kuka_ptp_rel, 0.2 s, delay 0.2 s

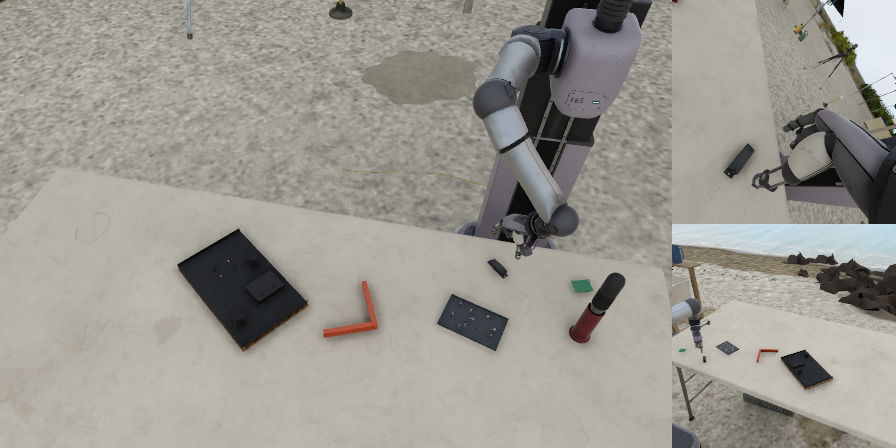R joints 99 22 47 86 111 88 10, 429 -138 101, -1 0 -100, -72 -69 0, 49, tips 13 -2 105, 13 81 106, 5 37 64, -9 34 56. Torso joints 815. Base. Camera 1314 -364 1125, -64 -15 -76, -22 98 -1

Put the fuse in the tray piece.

GRIP(80.6)
SET_thumb({thumb_x 0.0, thumb_y -1.4, thumb_z -0.1})
SET_index({index_x 0.9, index_y 0.8, index_z 0.0})
SET_middle({middle_x 0.7, middle_y 18.7, middle_z 5.7})
